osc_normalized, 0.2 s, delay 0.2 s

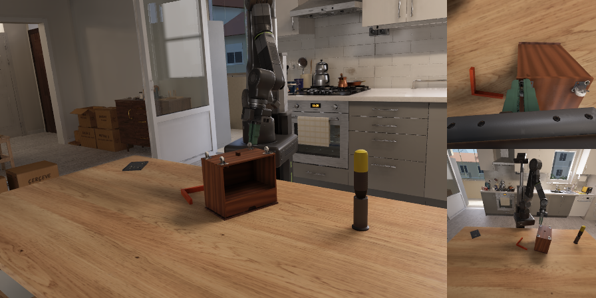R 364 101 208, 21 -10 -97, 43 90 0, 6. Base. Camera 1608 633 503, -86 -45 -23, -45 89 -7

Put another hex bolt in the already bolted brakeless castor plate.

[0.000, -0.002, -0.008, 0.000, 0.000, 0.000, 1.00, 0.000, 0.000, 0.000]
